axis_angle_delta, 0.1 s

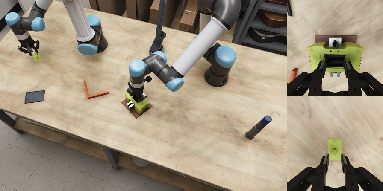R 301 -759 59, 0 -1 -100, 74 -68 1, 30. L 409 15 95, -2 -4 -100, 50 86 -4, 42. Camera 1011 281 1221, -47 -18 -86, -34 94 -1

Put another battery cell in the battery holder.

right position: 0.0 0.0 0.0
left position: 0.1 0.0 -0.2; gripper: 3.6
